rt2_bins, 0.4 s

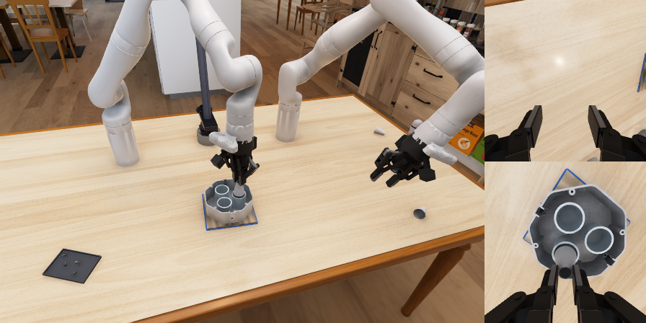R 412 15 890, 1 1 -100, -86 -50 -1, 17. L 553 407 916, -17 -37 -91, -21 -89 40, 54. Camera 1028 -170 1438, -76 24 -61, 28 96 2

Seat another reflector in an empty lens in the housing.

0 128 128 128 128 128 128 215 144 178 119 157 98 54 94
